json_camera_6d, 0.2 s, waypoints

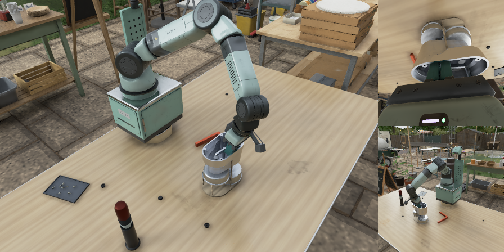R 146 87 988, -17 62 77, -70 47 -54, 8. Camera 848, -5 -79 -62
{"arm": {"position": [0.146, 0.087, 0.988], "rotation": [0.689, 0.632, -0.355, -0.704, 0.467, -0.535], "gripper": 0.008}}

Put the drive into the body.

{"arm": {"position": [0.146, 0.089, 0.990], "rotation": [0.689, 0.632, -0.355, -0.704, 0.467, -0.535], "gripper": 0.000}}
